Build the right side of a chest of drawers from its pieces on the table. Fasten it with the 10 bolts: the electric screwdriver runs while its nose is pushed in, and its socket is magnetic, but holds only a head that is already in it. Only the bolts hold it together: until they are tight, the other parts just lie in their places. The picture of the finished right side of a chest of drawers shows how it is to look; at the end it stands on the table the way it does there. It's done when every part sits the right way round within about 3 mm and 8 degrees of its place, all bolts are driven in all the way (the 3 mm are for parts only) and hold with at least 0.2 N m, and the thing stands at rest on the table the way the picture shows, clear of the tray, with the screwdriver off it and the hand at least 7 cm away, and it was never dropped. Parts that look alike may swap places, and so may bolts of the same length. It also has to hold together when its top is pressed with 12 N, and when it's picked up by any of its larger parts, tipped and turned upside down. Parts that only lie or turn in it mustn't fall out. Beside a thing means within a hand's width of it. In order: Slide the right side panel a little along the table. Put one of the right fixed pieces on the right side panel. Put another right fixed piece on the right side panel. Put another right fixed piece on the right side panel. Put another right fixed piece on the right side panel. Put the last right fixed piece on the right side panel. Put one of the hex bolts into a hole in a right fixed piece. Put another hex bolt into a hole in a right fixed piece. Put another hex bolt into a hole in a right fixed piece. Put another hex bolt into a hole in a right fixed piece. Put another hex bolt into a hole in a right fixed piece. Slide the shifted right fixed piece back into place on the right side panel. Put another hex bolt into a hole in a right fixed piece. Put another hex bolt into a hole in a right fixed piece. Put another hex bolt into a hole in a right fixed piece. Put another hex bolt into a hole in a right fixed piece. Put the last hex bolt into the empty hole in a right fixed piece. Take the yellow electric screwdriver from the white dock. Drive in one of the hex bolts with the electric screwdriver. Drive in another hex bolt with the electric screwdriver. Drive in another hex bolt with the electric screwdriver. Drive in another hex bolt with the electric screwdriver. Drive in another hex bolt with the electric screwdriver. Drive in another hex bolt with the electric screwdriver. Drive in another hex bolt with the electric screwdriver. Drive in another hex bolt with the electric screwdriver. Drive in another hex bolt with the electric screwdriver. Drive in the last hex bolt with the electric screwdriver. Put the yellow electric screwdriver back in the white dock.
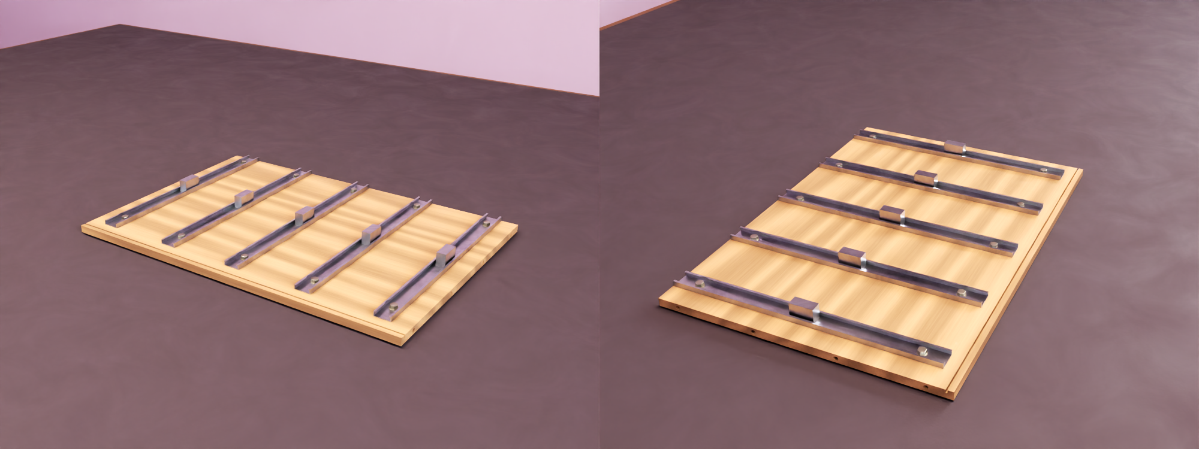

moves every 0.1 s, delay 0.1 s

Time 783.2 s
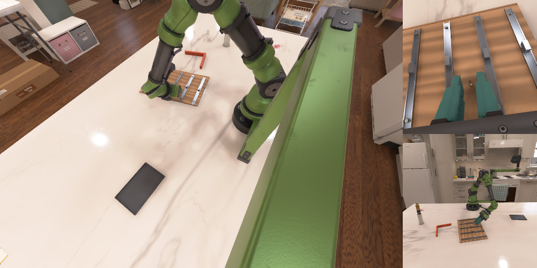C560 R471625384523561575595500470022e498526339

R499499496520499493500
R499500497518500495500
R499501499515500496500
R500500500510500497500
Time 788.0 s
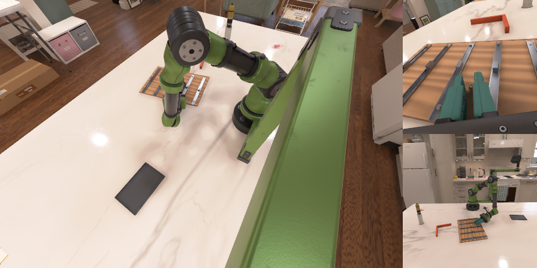C560 R471626385499527596600500501015e494536324

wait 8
R500500500500500500493
hold
hold
hold
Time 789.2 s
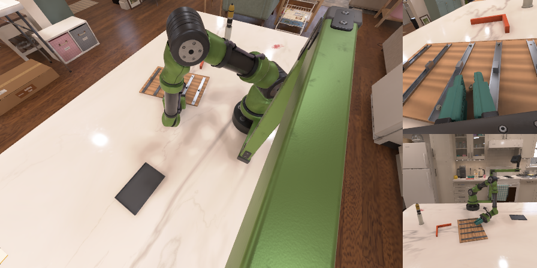C560 R471626385499527596600500501015e494536324

hold
R499500500500500500497
hold
R500500500
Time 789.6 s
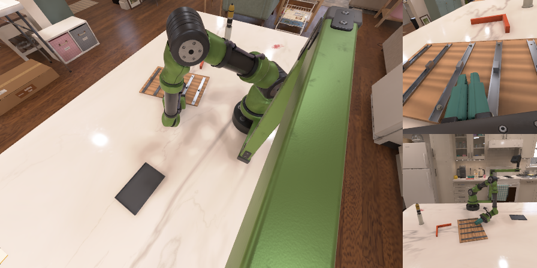C560 R471626385499527596600500501005e494536324

hold
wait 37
R500498500
R500496500
R501492500499500500500
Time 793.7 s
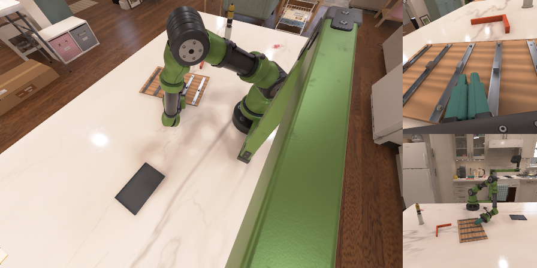C560 R471626385499527596600500501005e494536324

R504487502498500500500e509484509
R507483505494499500500
R510480509490498500500
R513481512485497499500
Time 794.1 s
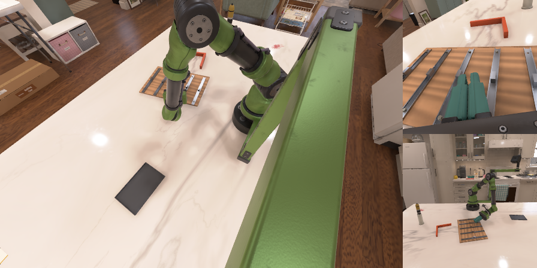C560 R474619387497535594600500503005e501525329

R517484514480496499500
R519488514477495498500
R520492512476494498500
R520495511475493497500
